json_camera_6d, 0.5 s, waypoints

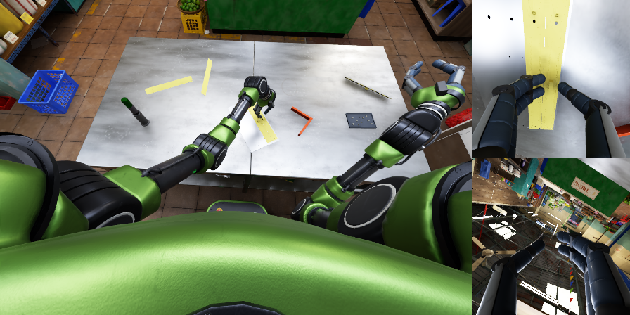R 544 -256 470, 24 -90 37, -80 3 59, 19, tips 0 -19 146, 12 17 147, -12 17 147. L 144 -241 898, 0 36 93, 92 -37 14, 19, tips 0 19 145, 12 -18 147, -12 -17 147. Base. Camera 1559, 0 -36 -93
{"right": {"position": [0.544, -0.256, 0.470], "rotation": [0.545, 0.436, 0.716, -0.804, 0.030, 0.594], "gripper": 0.019, "thumb": [0.000, -0.019, 0.146], "index": [0.012, 0.017, 0.147], "middle": [-0.012, 0.017, 0.147]}, "left": {"position": [0.144, -0.241, 0.898], "rotation": [-0.399, -0.856, 0.329, 0.917, -0.373, 0.143], "gripper": 0.019, "thumb": [0.000, 0.019, 0.145], "index": [0.012, -0.018, 0.147], "middle": [-0.012, -0.017, 0.147]}, "base": [0.000, 0.000, 0.000]}

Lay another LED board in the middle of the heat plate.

{"right": {"position": [0.544, -0.256, 0.470], "rotation": [0.545, 0.436, 0.716, -0.804, 0.031, 0.594], "gripper": 0.019, "thumb": [0.000, -0.019, 0.146], "index": [0.012, 0.017, 0.147], "middle": [-0.012, 0.018, 0.147]}, "left": {"position": [0.117, -0.305, 0.909], "rotation": [-0.407, -0.852, 0.328, 0.913, -0.379, 0.147], "gripper": 0.019, "thumb": [0.000, 0.018, 0.145], "index": [0.012, -0.017, 0.147], "middle": [-0.012, -0.018, 0.147]}, "base": [0.000, 0.000, 0.000]}
